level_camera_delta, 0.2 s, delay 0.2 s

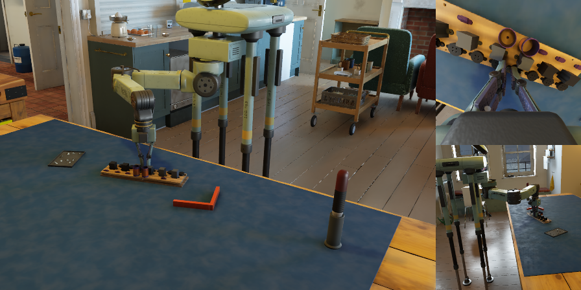R -255 665 1464, 1 100 -2, -99 0 -10, 8. Base. Camera 707, 1 37 93, 100 -2 0

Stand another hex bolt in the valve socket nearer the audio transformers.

R500494499500500500501 B500500500
